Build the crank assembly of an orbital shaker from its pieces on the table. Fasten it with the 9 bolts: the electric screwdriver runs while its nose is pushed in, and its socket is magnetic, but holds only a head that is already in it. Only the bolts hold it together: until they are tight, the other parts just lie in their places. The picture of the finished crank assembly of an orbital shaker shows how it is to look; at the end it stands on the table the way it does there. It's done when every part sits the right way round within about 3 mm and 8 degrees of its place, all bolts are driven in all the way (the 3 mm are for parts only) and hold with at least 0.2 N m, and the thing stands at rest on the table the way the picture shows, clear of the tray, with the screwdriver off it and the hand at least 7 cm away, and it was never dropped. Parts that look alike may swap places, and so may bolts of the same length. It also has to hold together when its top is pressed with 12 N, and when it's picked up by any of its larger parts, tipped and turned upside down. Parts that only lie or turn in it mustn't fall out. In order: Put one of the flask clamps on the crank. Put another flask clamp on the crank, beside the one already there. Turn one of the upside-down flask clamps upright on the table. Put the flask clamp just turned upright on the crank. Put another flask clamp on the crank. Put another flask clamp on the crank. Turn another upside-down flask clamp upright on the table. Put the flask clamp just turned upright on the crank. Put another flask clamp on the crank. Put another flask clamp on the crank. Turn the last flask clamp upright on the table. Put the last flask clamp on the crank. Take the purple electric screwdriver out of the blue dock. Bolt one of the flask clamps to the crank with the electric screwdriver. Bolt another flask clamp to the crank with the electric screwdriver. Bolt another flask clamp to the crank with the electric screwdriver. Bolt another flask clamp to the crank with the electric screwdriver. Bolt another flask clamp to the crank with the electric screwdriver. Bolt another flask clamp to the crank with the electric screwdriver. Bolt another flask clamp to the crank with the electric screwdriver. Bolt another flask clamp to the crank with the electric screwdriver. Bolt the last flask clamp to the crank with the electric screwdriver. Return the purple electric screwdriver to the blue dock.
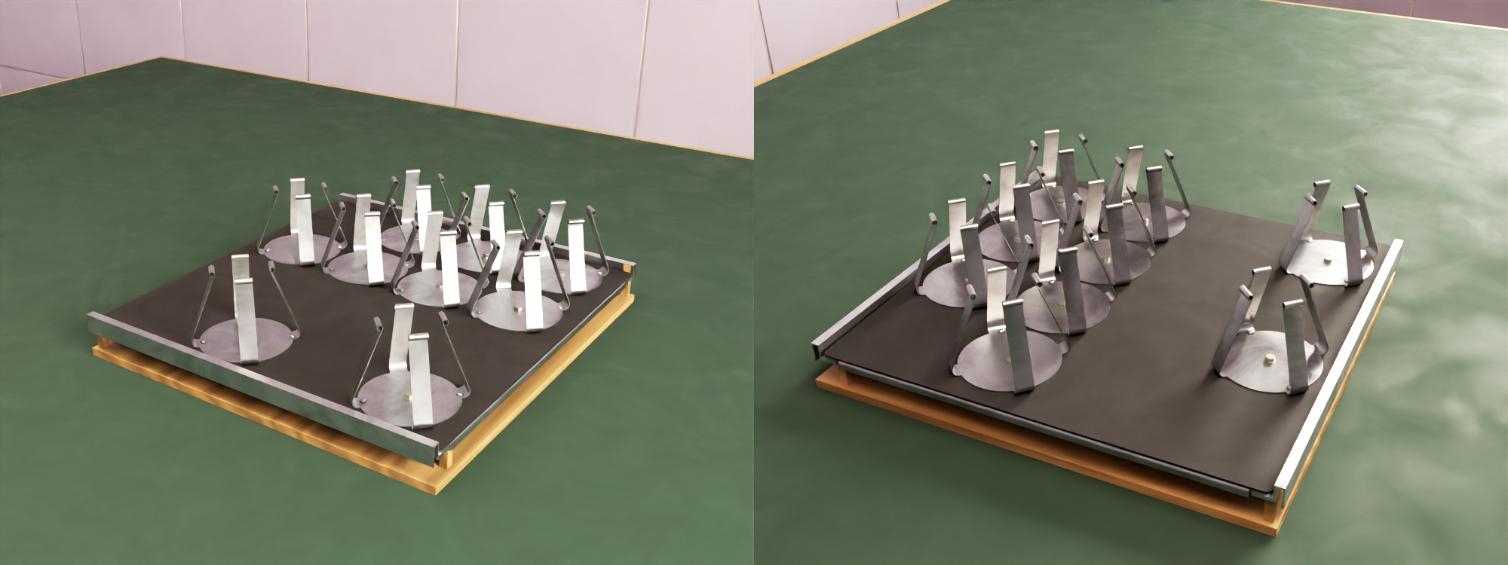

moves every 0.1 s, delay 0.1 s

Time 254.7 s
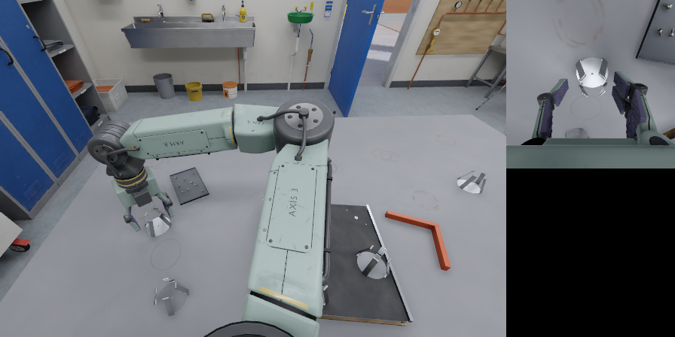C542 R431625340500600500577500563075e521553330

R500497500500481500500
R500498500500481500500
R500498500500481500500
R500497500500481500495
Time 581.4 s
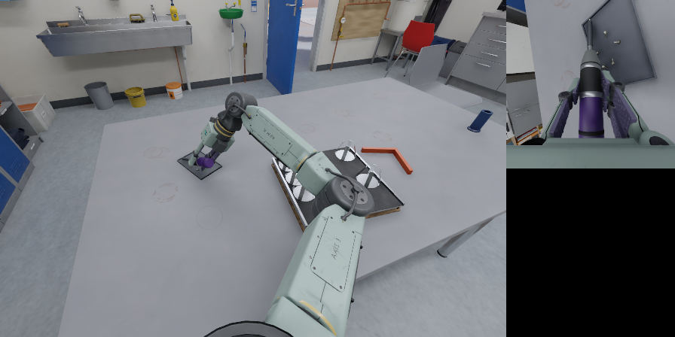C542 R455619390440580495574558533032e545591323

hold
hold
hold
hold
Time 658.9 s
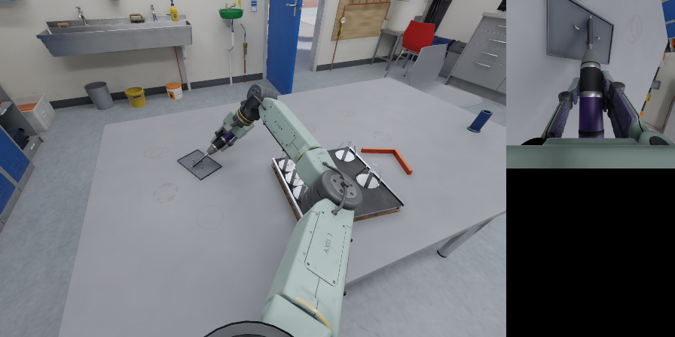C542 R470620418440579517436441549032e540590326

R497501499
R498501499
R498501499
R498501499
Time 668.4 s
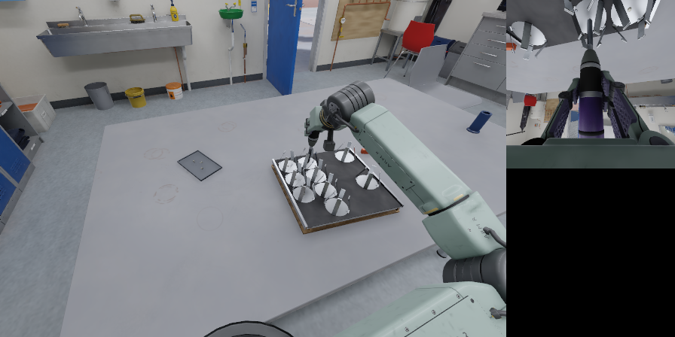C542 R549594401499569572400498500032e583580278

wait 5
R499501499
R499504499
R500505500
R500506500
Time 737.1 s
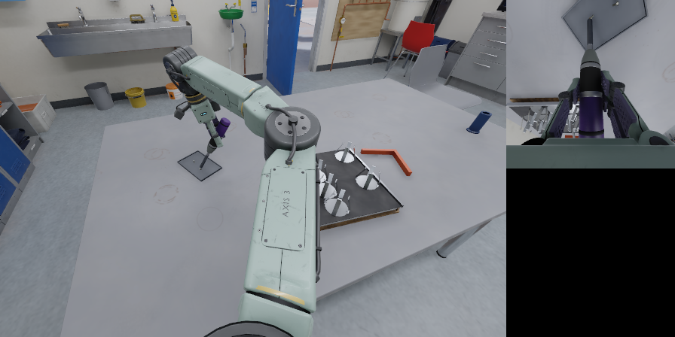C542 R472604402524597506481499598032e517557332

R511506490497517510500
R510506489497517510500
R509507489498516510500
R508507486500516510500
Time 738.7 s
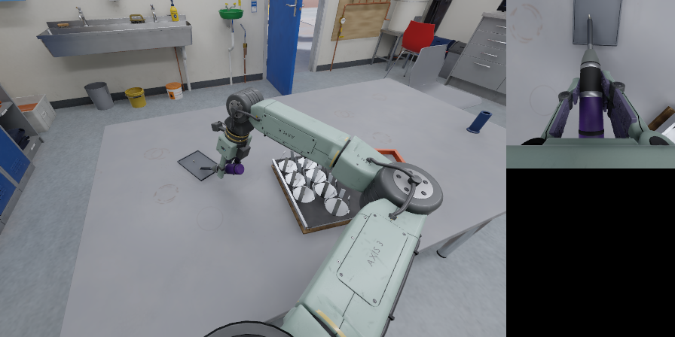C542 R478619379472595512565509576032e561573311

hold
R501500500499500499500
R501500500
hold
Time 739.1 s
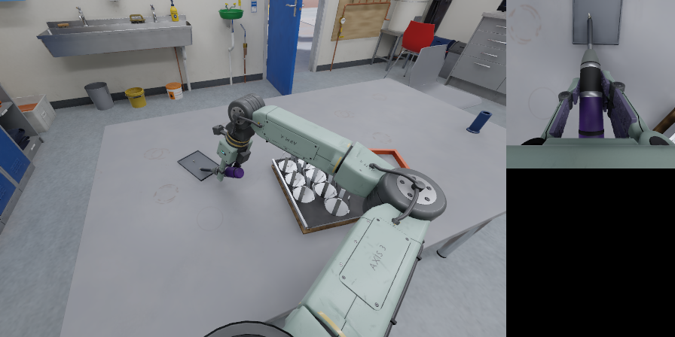C542 R478621379471595513566510575032e562575310

hold
hold
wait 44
R502500504499496499500
R505500510499490499500
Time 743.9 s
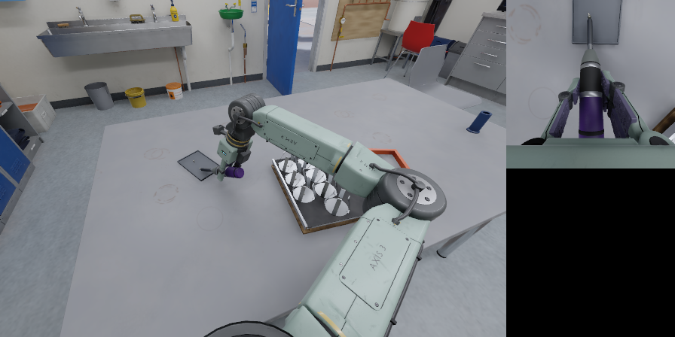C542 R478621379471595513565510575032e563575310

R505500510499490499500
hold
R500501501500499499500
R499501501
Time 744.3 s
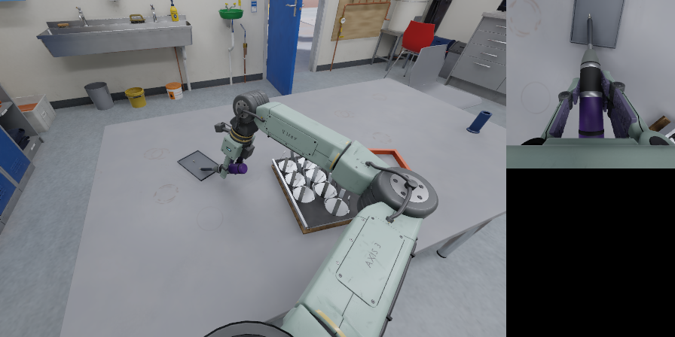C542 R480621382469595510557510582032e561576312

R498501501
R498501501
R498501501
R498501502
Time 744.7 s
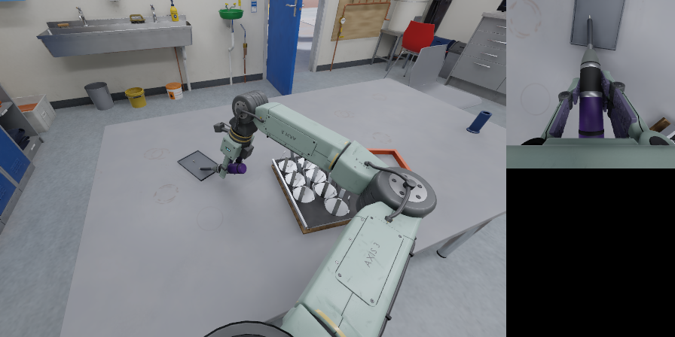C542 R479621383469595510557510582032e561576312

R497501502
R496501502
R495501503
R493501504
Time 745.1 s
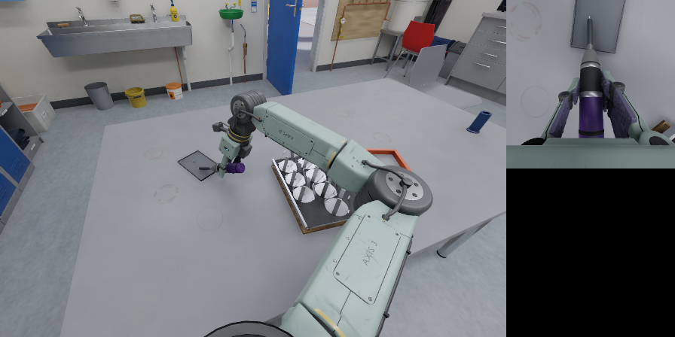C542 R478621384469595510557510582032e560576313

R492501504
R491501505
R491501506
R490501506
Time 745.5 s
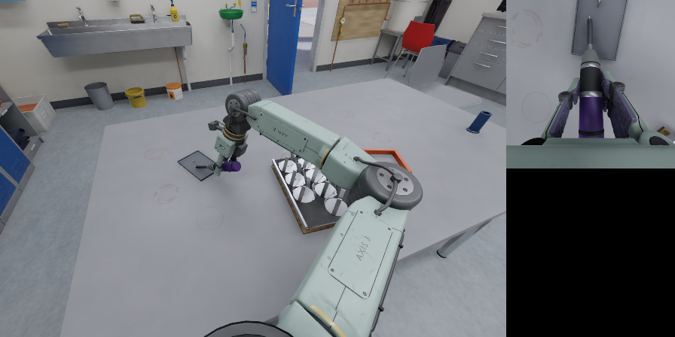C542 R474621386469595510557510582032e557576316

R490501506
R490501506
R491501505
R491500505
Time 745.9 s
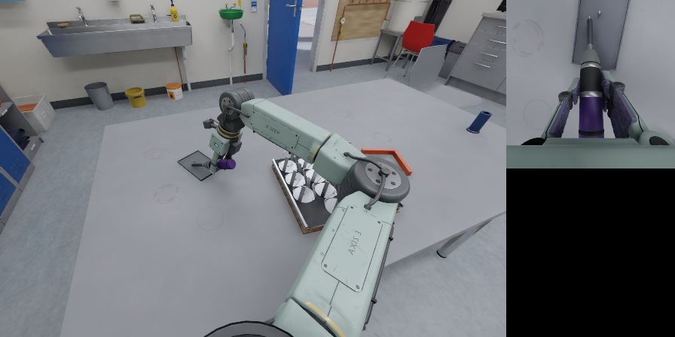C542 R470621388469595510557510582032e553575319

R491500506
R490500506
R490501506
R490501506
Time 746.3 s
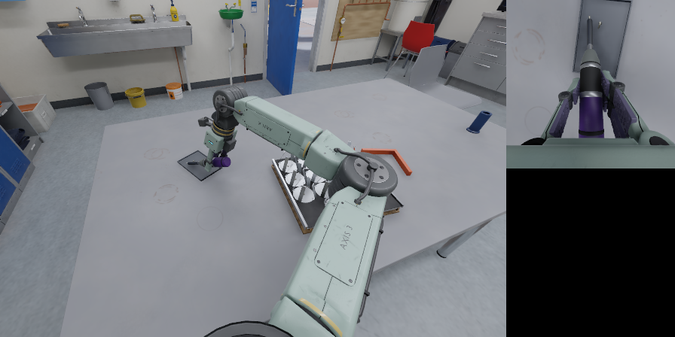C542 R466621391469595510557510582032e549575321

R490501506
R490501506
R491501505
R493500504
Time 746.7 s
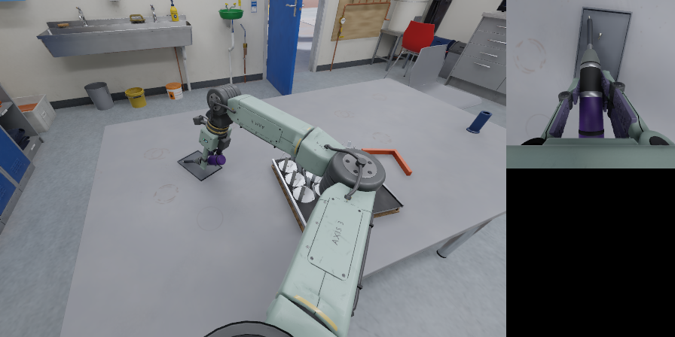C542 R462621393469595510557510582032e545575324

R495500503
R496501502
R498501501
R499501500
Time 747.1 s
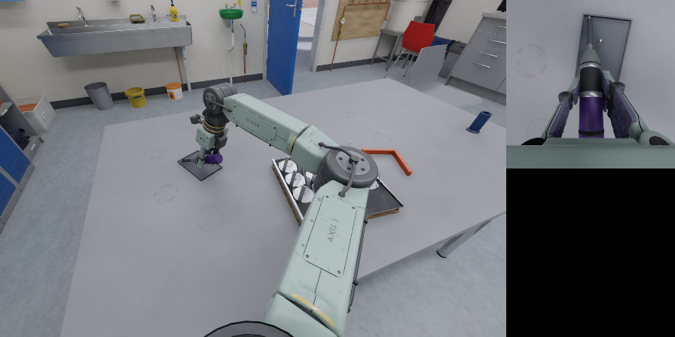C542 R460621394469595510557510582032e543574325

R499501501
R498500501
R498500501
R498500501
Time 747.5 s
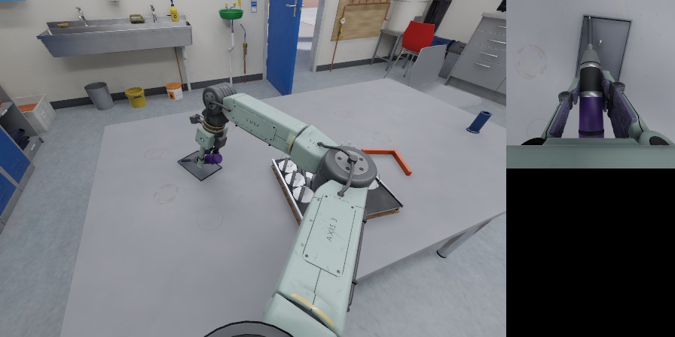C542 R459621395469595510557510582032e542574326

R498500501
R498500501
hold
hold
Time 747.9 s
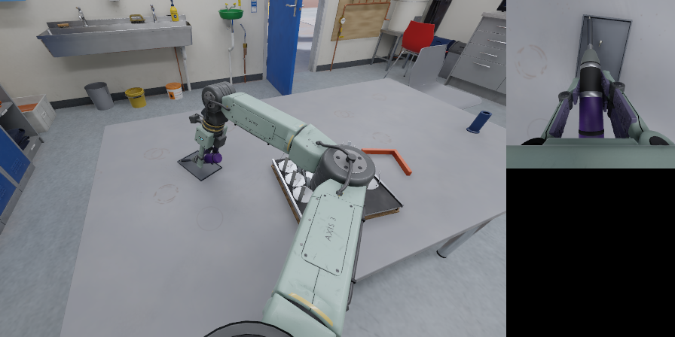C542 R459621395470595509557510582032e541574326

hold
hold
hold
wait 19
R500495500
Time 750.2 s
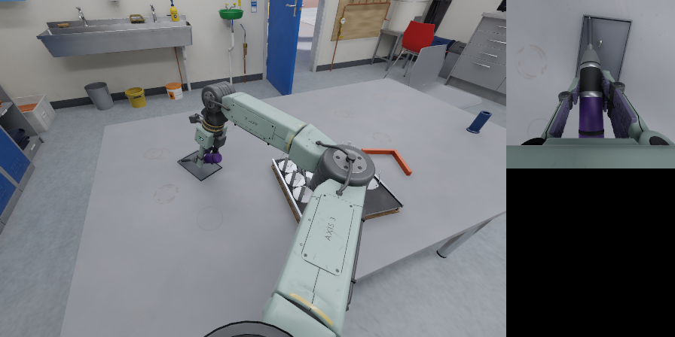C542 R459621395470595509557510582032e541574326

R502488499500500499500
R513480498500497497500
R527474497500494494500
R539471496499491490500
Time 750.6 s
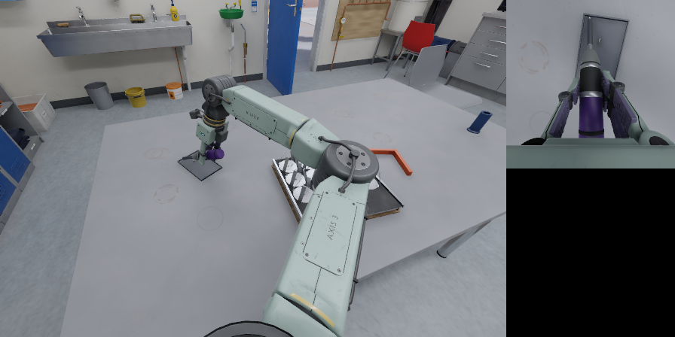C542 R463615394473596508555508583032e542571325

R546472494499488487500
R548473493499487486500
R548474495498487486500
R547474495498487486500
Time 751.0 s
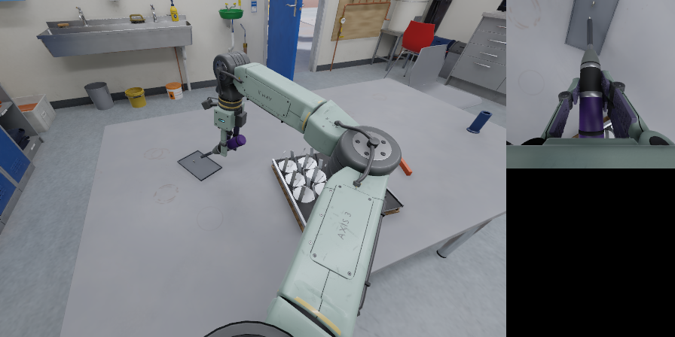C542 R482604392490599504541501591032e545561322

R545474493499487485500
R544475493499487485500
R543475492499487485500
R541476492499488486500
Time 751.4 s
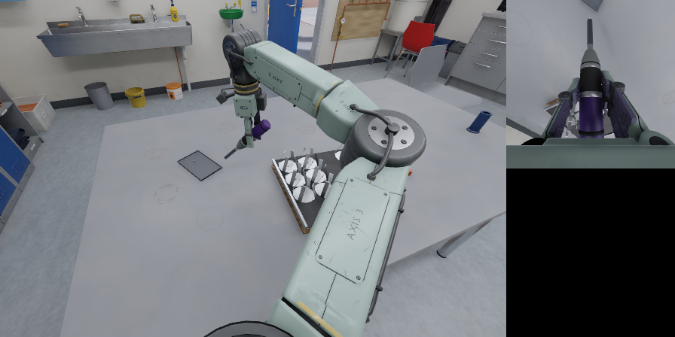C542 R501593389511599501522497598032e547552318

R539476492499487486500
R538477493498487486500
R537478493498487485500
R538480491499487486500
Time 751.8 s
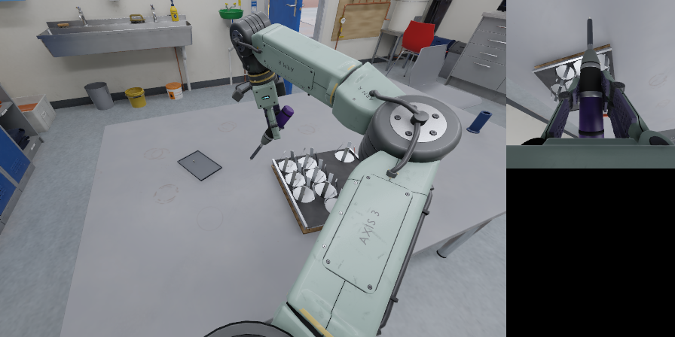C542 R518584385531595503502496600032e550544312

R536481490499487486500
R535484488500488486500
R536488485502487486500
R536492483503487487500e525493466
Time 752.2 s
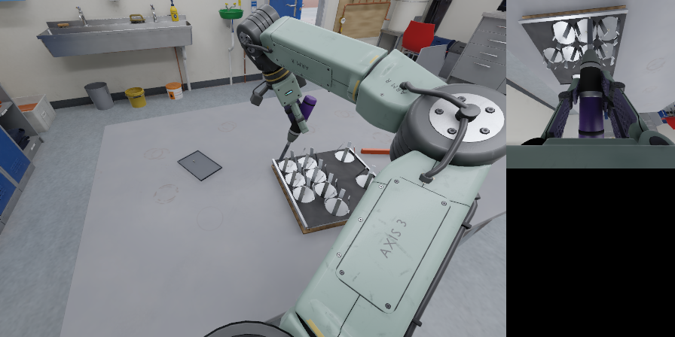C542 R534577381549587511482498598032e555537303

R537494481504487488500
R536497481504487488500
R537499479504487488500e530511460
R529510482503490491500
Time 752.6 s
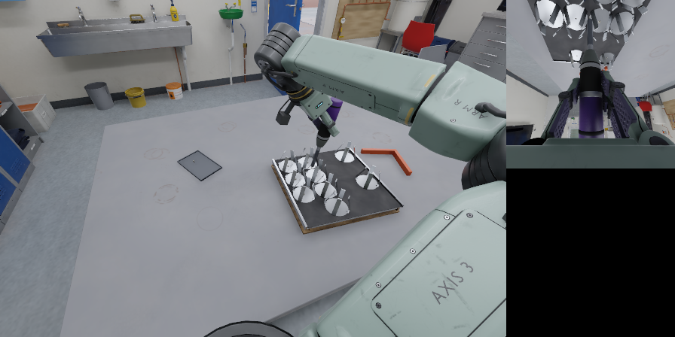C542 R550575373561575527462498592032e566534286

R521524487502493494500e521519478
R511531495
R504532499500499499500
R500523500
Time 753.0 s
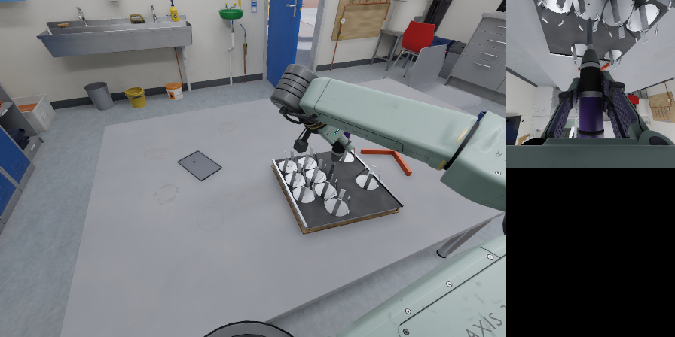C542 R558585368564569535454498589032e575542276

R498513499
R499505499
R499503499
R500502500
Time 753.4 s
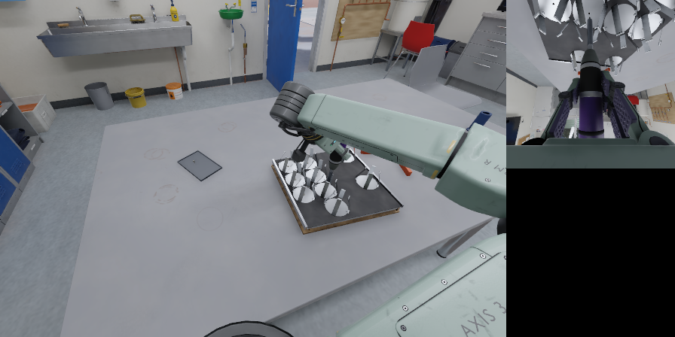C542 R557591368563569535453498588032e576545277

hold
hold
hold
hold
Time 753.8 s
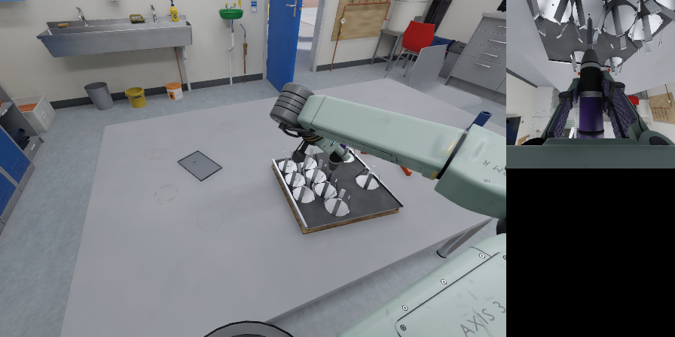C542 R557591368563569535453499588032e576545277

hold
hold
hold
hold
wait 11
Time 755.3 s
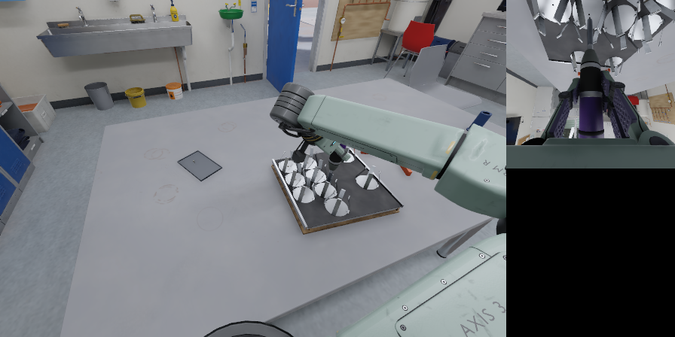C542 R557591368563569535453499588032e576545277

hold
hold
hold
hold
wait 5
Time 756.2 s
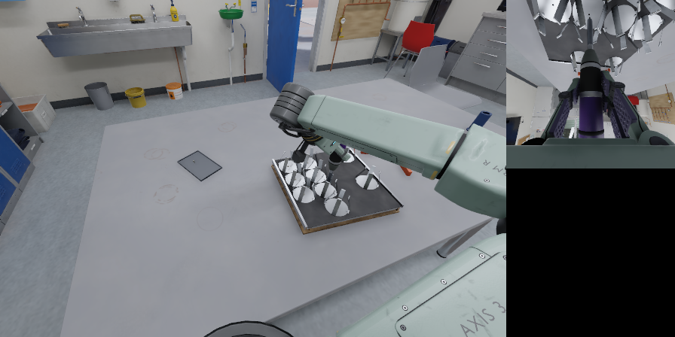C542 R557591368563569535453499588032e576545277

hold
R500500500
R500503499
R500505499
R500504499
R500503500
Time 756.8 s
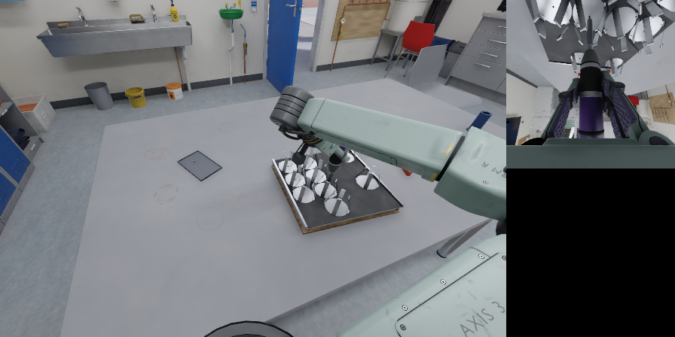C542 R558593368564569534454499589032e576545277

R499502499
R499502499
hold
hold
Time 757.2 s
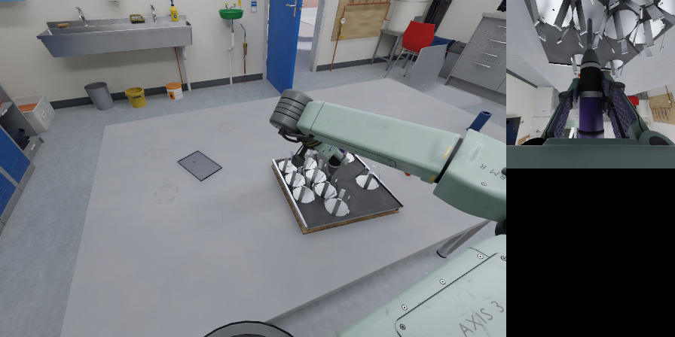C542 R557594368563569535453499588032e576546277

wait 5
R500501500
R501504500
R501505500
R501506500
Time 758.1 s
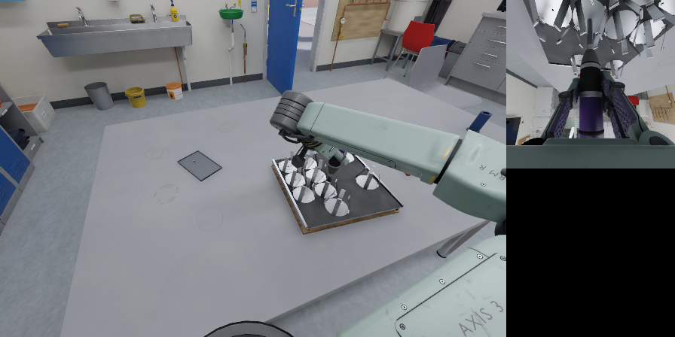C542 R558595368563569535453498588032e577546277

R501506500
R500506500
R501505500
hold
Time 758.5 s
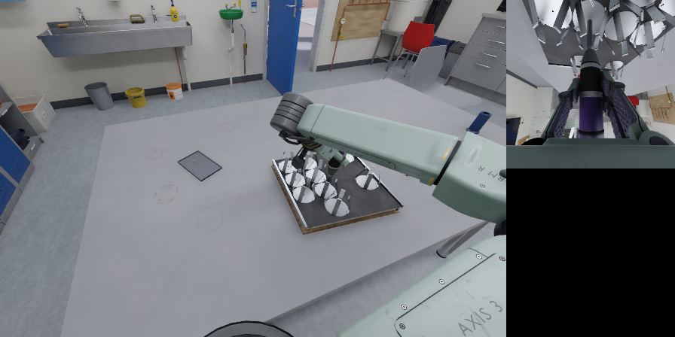C542 R558596368563569535453498588032e577547278

R502505501
R501505501
R500504501
R500504501
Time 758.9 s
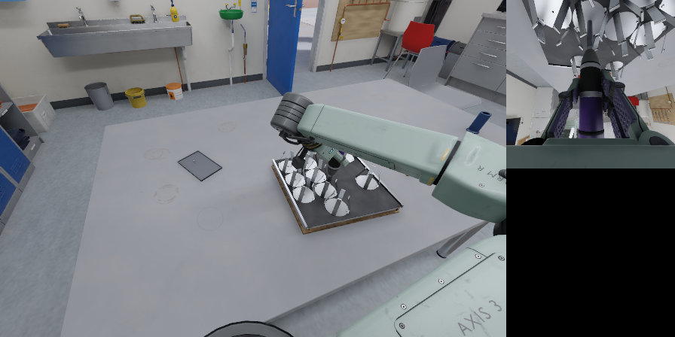C542 R558596368563569534453499588032e577547278

R500505501
R499505500
hold
R500505499
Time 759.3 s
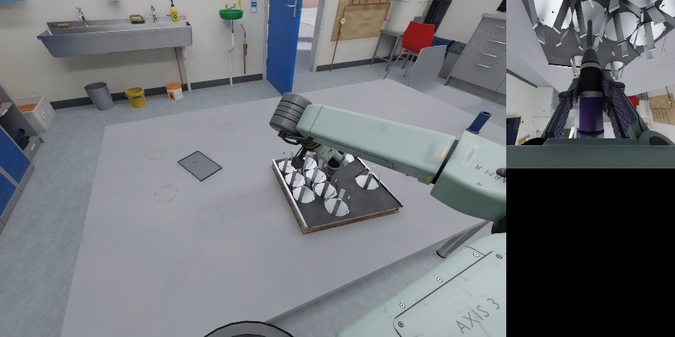C542 R557596368564569534454499589032e576547278

hold
R501505500
hold
R502505501
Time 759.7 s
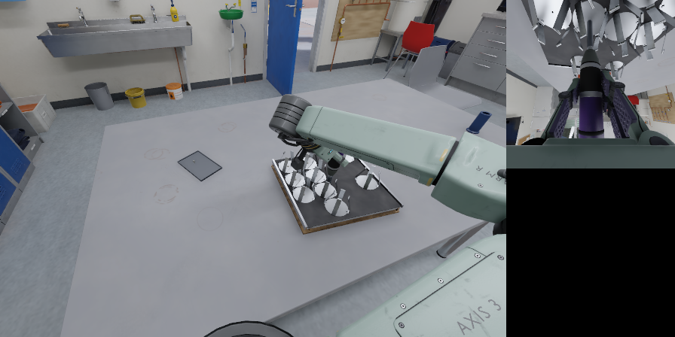C542 R557596368564569535453498588032e577547278

R501505500500500500500
R500505501
hold
R500505501
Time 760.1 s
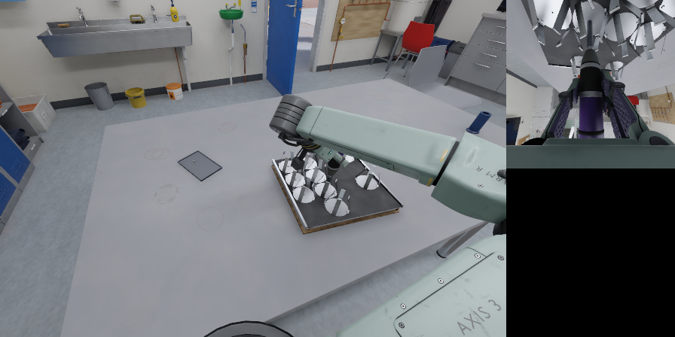C542 R557596368564569535453498588032e577547278

hold
R500505500
hold
hold
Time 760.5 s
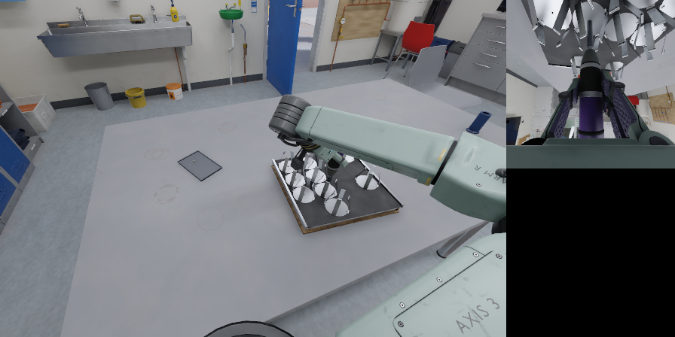C542 R557596368564569535453499588032e577547278

hold
R501505500
hold
hold
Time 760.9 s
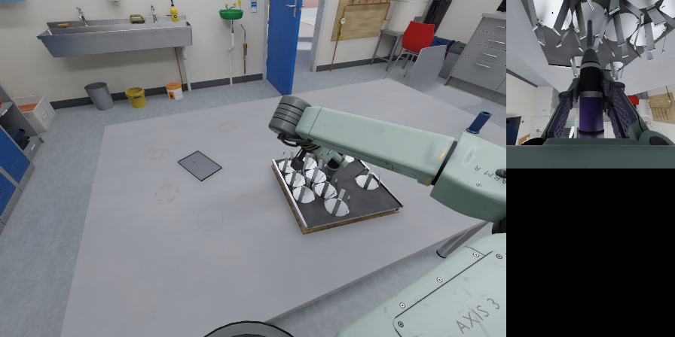C542 R557596368564569535453499588032e577547278

hold
R501505501
hold
hold
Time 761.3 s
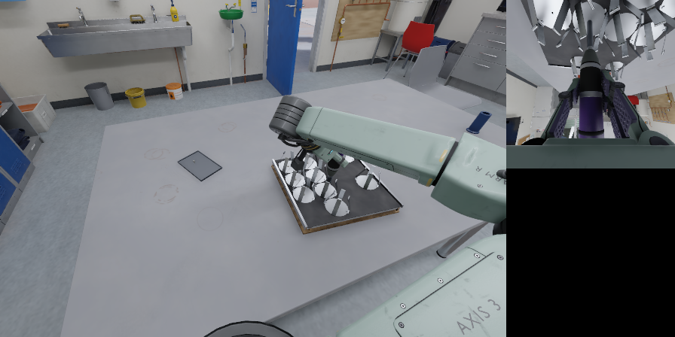C542 R557597368564569535453498588032e577547278

hold
hold
hold
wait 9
R500501500
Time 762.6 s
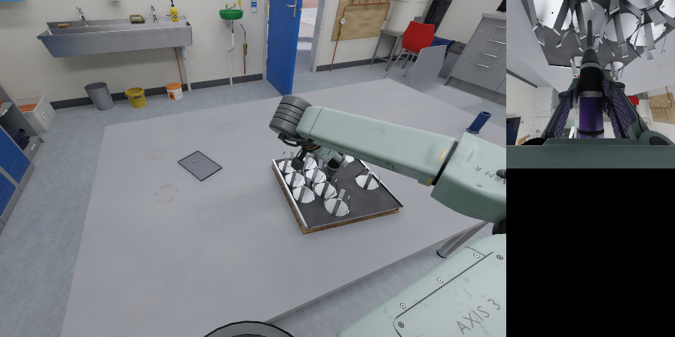C542 R557597368564569535453498588032e577547278

R500497500
R500491500
R499485500e499497498
R499482499
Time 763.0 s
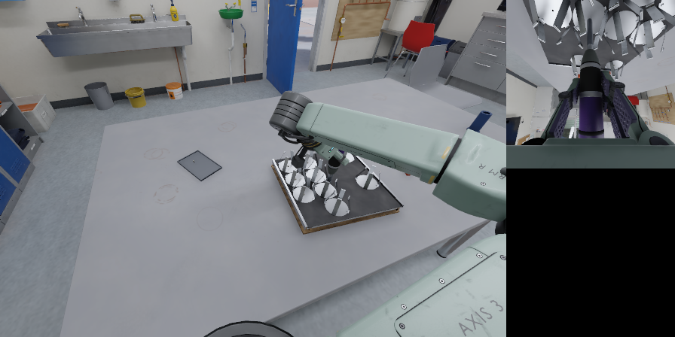C542 R557594368564569535453499588032e576546277

R499487499
R500494500
hold
hold
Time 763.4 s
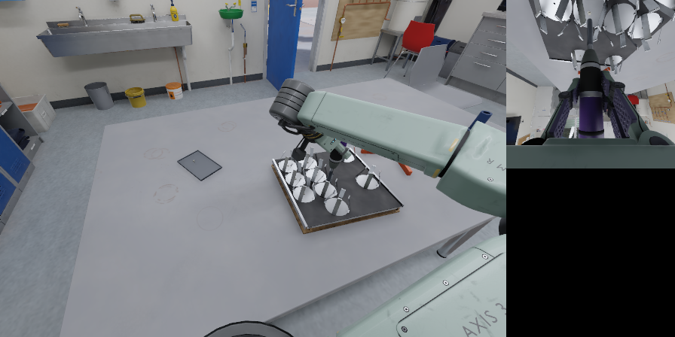C542 R557589368564569535453498588032e576544277

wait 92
R500497500
R500493500
R500487499
R500479499
